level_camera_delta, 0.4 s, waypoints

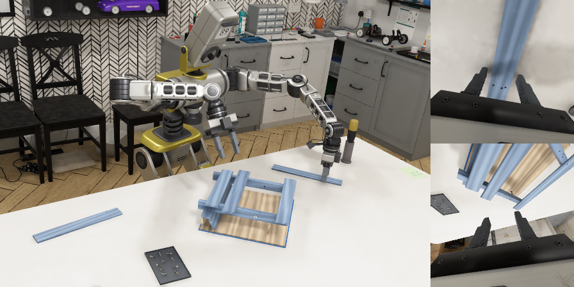R 98 690 1408, 36 84 -41, 82 -8 56, 49. L 526 924 1724, 0 100 0, 36 0 93, 59. Base. Camera 944, 3 42 90, 100 -7 0

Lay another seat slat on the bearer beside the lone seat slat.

R500500500 L500506500500500500510 B500500500
